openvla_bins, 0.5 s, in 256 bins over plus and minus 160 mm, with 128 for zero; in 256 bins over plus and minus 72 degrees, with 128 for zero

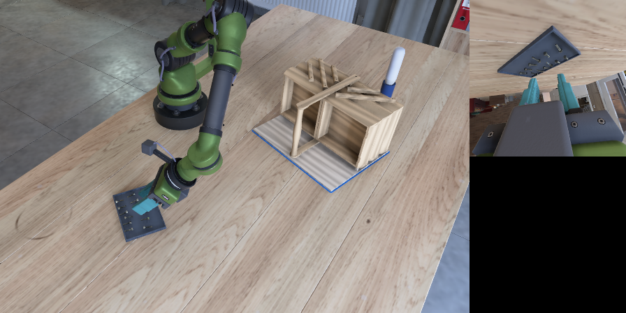R -211 103 918, -70 47 54, -14 65 -75, 34. Camera 1533, 1 -72 -69

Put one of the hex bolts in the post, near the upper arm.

134 138 131 133 95 125 93
